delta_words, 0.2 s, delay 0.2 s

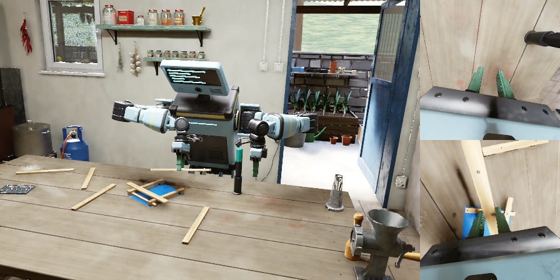R -126 541 1465, -1 93 -37, -30 -36 -88, 24. L 218 519 1376, 0 100 0, 24 -1 97, 30. Base. Camera 691, 1 26 97, 100 -3 0

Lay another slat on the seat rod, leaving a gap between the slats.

R left 43 down 33 away 37 tipaway 12 cw 13 tipright 3 close 24 L right 0
